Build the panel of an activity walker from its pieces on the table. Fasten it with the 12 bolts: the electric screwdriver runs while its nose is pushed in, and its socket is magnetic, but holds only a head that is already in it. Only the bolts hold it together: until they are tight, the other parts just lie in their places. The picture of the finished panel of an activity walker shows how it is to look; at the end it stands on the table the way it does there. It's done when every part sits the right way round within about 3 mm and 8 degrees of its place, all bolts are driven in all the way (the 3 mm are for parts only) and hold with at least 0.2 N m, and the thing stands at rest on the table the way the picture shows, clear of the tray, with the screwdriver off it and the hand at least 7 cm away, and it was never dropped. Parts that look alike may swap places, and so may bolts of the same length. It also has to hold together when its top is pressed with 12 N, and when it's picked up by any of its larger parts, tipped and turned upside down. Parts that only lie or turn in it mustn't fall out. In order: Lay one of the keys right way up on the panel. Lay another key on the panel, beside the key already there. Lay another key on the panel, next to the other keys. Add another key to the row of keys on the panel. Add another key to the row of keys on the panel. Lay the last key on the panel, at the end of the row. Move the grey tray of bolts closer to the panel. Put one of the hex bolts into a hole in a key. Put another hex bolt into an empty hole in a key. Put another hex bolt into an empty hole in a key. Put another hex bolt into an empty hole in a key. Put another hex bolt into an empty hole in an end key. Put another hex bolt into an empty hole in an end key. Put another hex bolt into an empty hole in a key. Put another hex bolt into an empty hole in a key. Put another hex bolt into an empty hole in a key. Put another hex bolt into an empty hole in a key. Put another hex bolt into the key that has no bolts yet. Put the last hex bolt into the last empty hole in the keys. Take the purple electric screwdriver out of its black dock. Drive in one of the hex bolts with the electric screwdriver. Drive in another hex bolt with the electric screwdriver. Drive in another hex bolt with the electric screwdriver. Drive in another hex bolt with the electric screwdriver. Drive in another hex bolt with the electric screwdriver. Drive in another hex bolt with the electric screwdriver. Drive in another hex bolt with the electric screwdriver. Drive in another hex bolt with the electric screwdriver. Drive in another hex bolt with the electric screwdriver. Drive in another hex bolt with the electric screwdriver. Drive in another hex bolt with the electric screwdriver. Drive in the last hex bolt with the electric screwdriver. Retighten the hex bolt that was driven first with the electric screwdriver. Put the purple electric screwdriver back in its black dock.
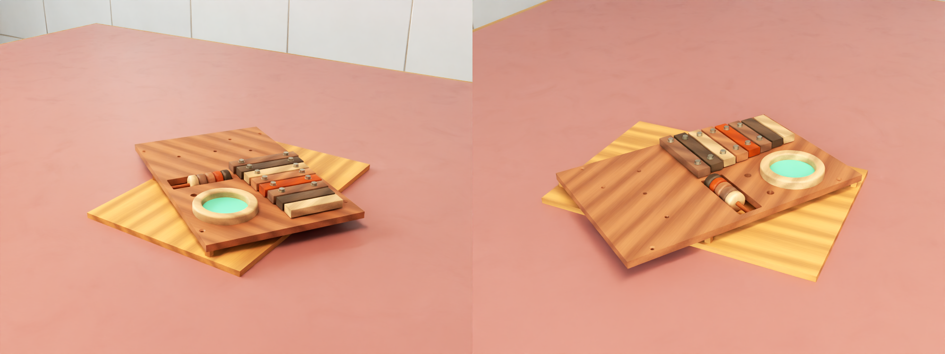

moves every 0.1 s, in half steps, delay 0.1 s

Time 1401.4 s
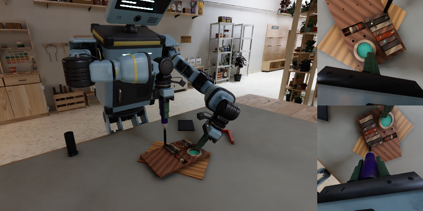C518 R504570433501600500538499408035e433515402 L539607423447584506512500599000e560548495

R506496488
R507496479
R510494474
R510494474
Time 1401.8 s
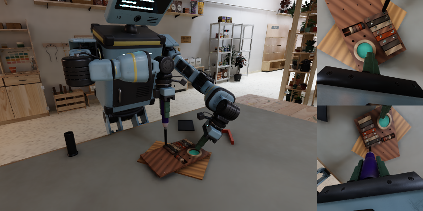C518 R505569429501600500538499408035e432514402 L539607423447584506512500599000e560548495

R508496481
hold
hold
R502500499
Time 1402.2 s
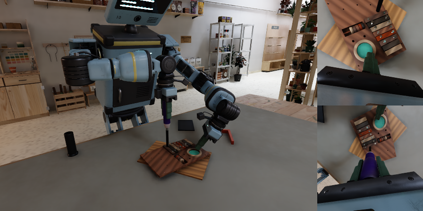C518 R506569426501600500538499407035e433514402 L539607423447584506512500599000e560548495

hold
hold
hold
hold
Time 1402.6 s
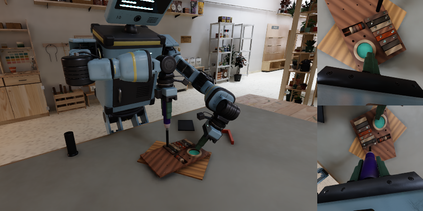C518 R506569426501600500538499408035e433514402 L539607423447584506512500599000e560548495

hold
hold
hold
hold
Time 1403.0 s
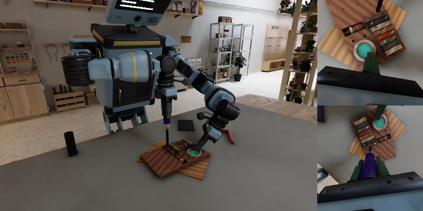C518 R506569426501600500538499408035e433514402 L539607423447584506512500599000e560548495

hold
hold
hold
hold
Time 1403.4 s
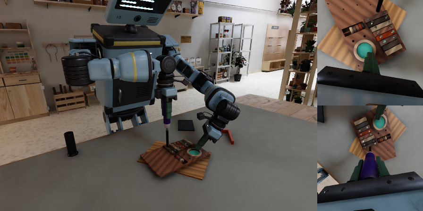C518 R506569426501600500538499408035e433514402 L539607423447584506512500599000e560548495

hold
hold
hold
hold
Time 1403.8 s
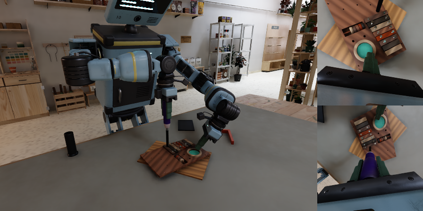C518 R506569426501600500538499408035e433514402 L539607423447584506512500599000e560548495

hold
hold
hold
hold
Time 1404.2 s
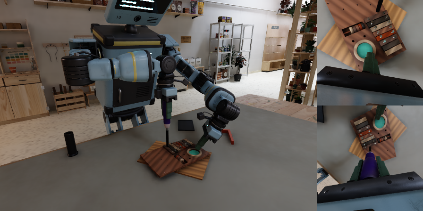C518 R506569426501600500538499408035e433514402 L539607423447584506512500599000e560548495

hold
hold
hold
hold
